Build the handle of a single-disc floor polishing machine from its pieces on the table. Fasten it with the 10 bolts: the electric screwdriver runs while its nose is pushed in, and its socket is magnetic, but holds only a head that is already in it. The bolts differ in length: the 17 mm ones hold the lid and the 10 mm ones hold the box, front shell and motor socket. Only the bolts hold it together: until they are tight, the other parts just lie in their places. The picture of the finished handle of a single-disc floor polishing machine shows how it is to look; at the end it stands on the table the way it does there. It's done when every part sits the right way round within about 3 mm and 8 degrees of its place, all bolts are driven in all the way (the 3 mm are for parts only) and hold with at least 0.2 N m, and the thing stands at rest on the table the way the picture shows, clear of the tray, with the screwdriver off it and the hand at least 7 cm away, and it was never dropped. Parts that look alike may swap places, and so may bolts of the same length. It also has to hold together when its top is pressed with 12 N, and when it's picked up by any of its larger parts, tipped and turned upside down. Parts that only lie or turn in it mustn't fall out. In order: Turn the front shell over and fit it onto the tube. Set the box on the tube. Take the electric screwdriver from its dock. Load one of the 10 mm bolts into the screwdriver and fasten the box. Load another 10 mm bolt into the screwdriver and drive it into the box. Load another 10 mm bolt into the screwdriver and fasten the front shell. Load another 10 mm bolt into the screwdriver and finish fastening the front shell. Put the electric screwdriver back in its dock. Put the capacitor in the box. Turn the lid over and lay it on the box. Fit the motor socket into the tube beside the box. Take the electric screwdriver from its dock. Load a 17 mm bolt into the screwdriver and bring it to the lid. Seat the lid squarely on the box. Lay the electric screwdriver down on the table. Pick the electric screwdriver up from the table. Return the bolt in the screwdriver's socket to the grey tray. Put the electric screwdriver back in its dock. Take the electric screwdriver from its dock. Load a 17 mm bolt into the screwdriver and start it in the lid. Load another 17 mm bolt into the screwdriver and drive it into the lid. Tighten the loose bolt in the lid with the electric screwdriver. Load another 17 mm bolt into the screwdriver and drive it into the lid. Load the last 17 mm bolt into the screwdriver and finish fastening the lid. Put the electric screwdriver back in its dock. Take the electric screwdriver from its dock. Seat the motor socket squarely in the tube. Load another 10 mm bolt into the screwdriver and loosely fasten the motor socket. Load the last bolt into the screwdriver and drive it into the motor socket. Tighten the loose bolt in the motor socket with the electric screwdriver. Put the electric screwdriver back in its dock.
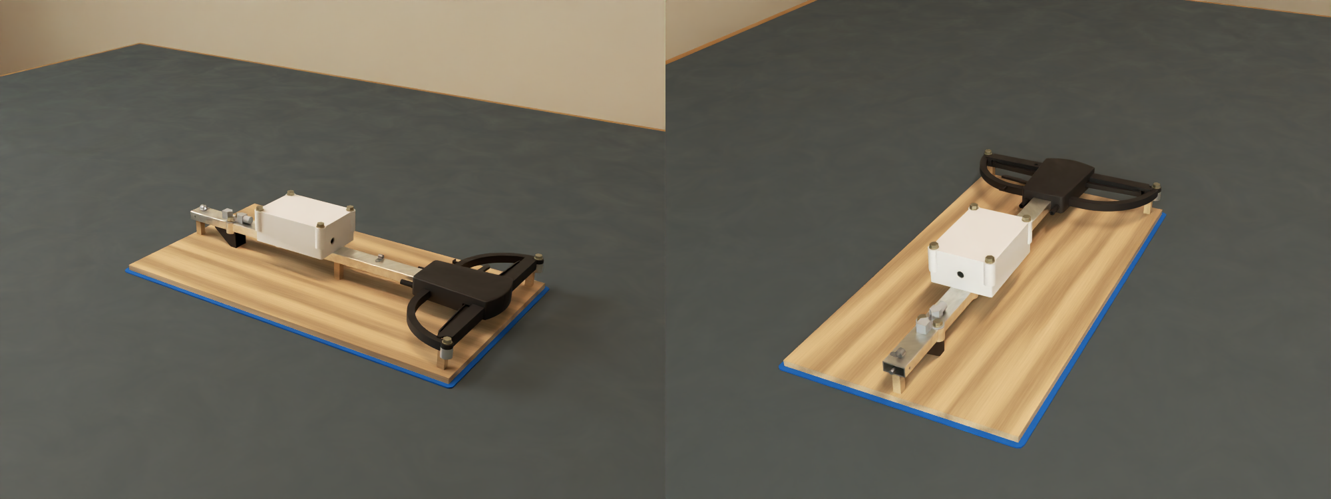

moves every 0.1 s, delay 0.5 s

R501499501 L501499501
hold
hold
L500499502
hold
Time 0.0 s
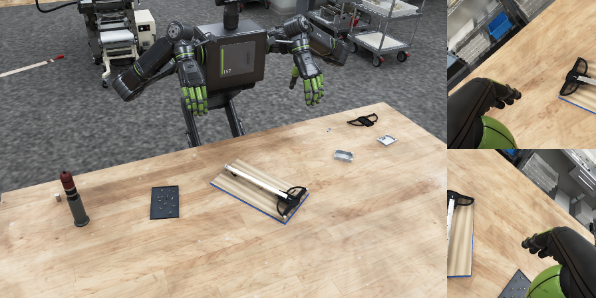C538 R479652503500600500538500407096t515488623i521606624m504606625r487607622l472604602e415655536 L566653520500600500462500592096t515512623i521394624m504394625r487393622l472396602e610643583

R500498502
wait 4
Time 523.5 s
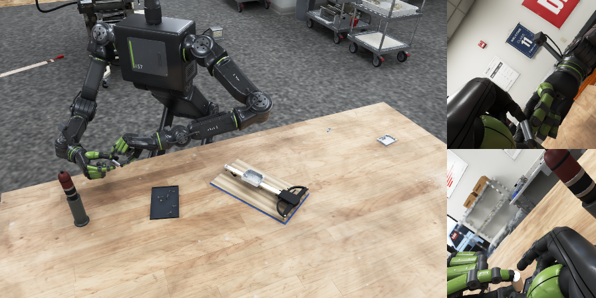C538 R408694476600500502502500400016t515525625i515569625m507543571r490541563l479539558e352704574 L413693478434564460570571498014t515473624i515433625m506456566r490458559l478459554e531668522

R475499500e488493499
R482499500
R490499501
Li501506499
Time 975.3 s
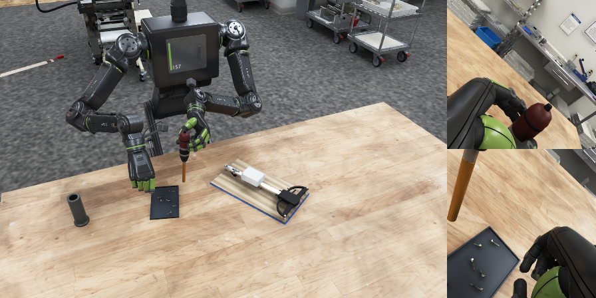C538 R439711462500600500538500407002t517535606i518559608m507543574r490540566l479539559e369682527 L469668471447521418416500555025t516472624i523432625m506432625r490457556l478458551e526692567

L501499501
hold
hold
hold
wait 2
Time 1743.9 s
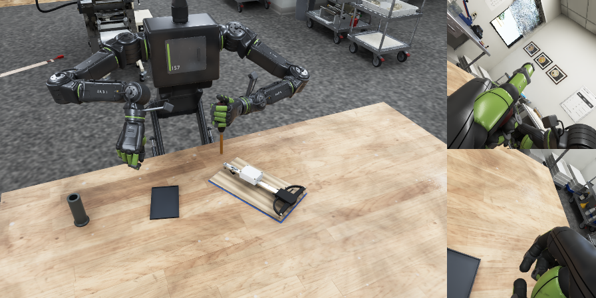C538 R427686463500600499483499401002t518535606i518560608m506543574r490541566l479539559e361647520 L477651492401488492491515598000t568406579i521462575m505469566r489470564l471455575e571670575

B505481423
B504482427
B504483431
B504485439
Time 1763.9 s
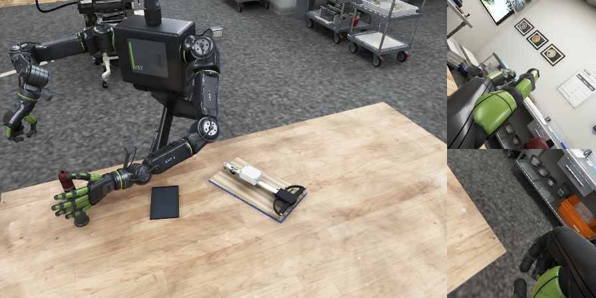C538 R331686495500600499432500426002t518535606i518560608m506543574r490541566l479539559e306647579 L386680436401488498496516599036t569412587i533366606m506356612r478365608l453386592e483689516

Lr500502501
hold
hold
hold
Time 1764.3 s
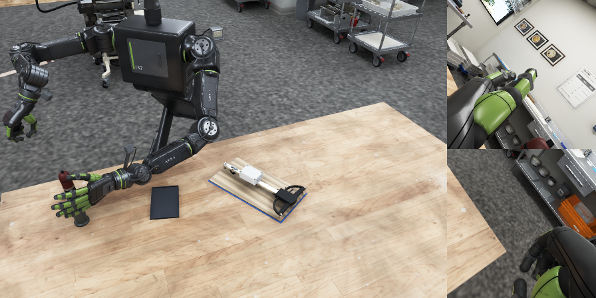C538 R330686495500600499432500426002t518535606i518560608m506543574r490541566l479539559e306647579 L386680436401488498496516599030t565410586i532369608m506360614r478363606l454388595e483690516

hold
hold
hold
hold
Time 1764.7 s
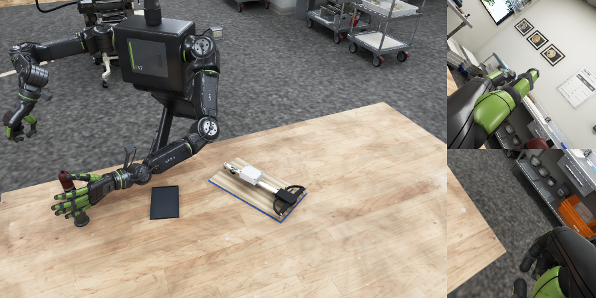C538 R330686495500600499432500426002t518535606i518560608m506543574r490541566l479539559e306647579 L386680436401488498496516599036t569412587i533366606m506356612r479368610l453386593e483690516

hold
hold
hold
hold
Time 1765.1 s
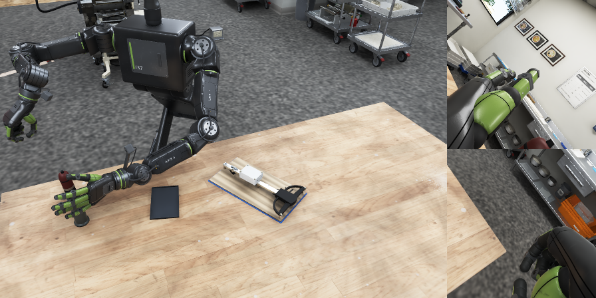C538 R330686495500600499432500426002t518535606i518560608m506543574r490541566l479539559e306647579 L386680436401488498496516599036t569412587i533366606m506356612r479368611l453386593e483690516

hold
hold
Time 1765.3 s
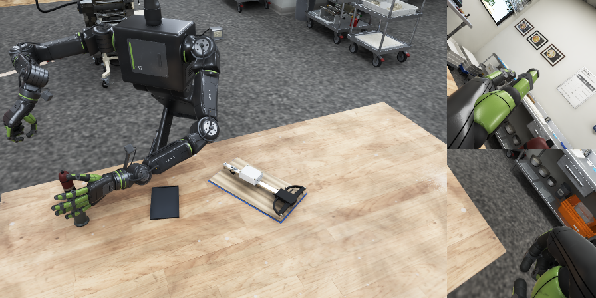C538 R330686495500600499432500426002t518535606i518560608m506543574r490541566l479539559e306647579 L386680436401488498496516599036t569412587i533366606m506356612r479368611l453386593e483690516

hold
hold
hold
hold
hold
hold
hold
hold
hold
hold
hold
hold
hold
hold
hold
hold
hold
hold
hold
hold
hold
hold
hold
hold
hold
hold
hold
hold
hold
hold
hold
hold
hold
hold
hold
hold
hold
hold
hold
hold
hold
hold
hold
hold
hold
hold
hold
hold
hold
hold
hold
hold
hold
hold
hold
hold
hold
hold
hold
hold
hold
hold
hold
hold
hold
hold
hold
hold
hold
hold
hold
hold
hold
hold
hold
hold
hold
hold
hold
hold
Lr500498497
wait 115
Lr500498497
done
